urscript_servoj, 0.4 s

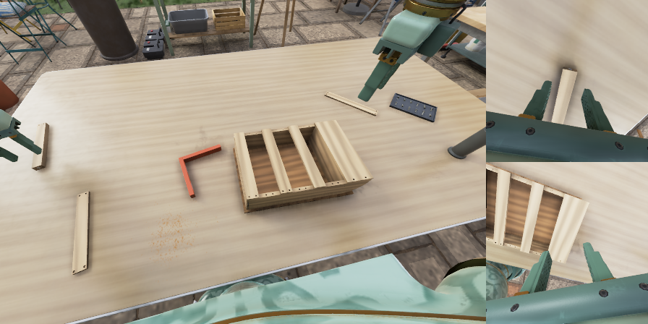R joints 118 67 -79 114 -129 140 -34, 452 -331 246, 0 0 -100, 50 -87 0, 49. L joints 88 48 -61 42 -147 113 150, 614 530 53, 0 0 -100, -27 96 0, 47. Torso joints 198. Base. Head -12 57. Camera 199 -15 457, 53 -11 -84, -21 -98 0
servoj([2.0610, 1.1745, -1.3741, 1.9880, -2.2551, 2.4421, -0.5969]) # right
rq_move(142) # right
servoj([1.5292, 0.8391, -1.0574, 0.7355, -2.5613, 1.9667, 2.6129]) # left
rq_move(147) # left
set_torso([0.198])
set_base([0.000, 0.000, 0.0000])
set_head([-0.2091, 0.9932])

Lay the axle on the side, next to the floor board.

servoj([1.4643, 0.8326, -1.0280, 0.7326, -2.5414, 1.9009, 2.6520]) # left
